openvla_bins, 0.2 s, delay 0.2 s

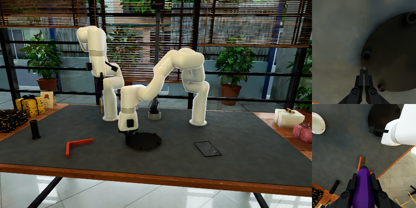R -304 -101 998, -2 96 29, 56 25 -79, 29. L -152 183 1033, -4 96 28, 93 -7 37, 2. Camera 528, 2 -96 -29

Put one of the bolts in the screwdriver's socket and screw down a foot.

128 128 128 128 128 128 1 119 122 127 150 116 142 0
